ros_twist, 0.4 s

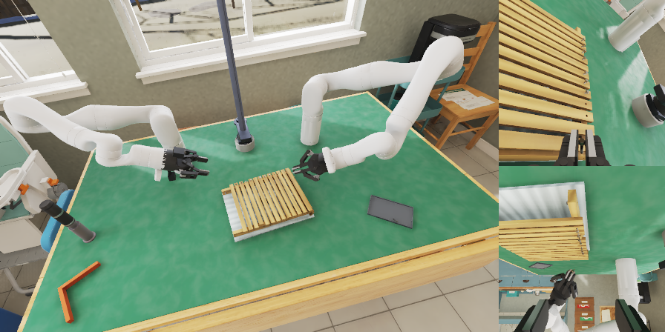R 277 -199 190, 1 87 -50, -100 1 0, 62. L 327 165 104, -40 -74 -54, -79 -1 61, 6. Camera 908 -95 795, -69 8 -72, 21 97 -10

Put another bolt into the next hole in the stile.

right_twist: {linear: {x: 0.000, y: 0.000, z: 0.000}, angular: {x: 0.00, y: 0.00, z: 0.00}}
right_gripper: {position: 0.062}
left_twist: {linear: {x: -0.056, y: -0.096, z: 0.012}, angular: {x: -0.78, y: -0.76, z: -0.59}}
left_gripper: {position: 0.005}
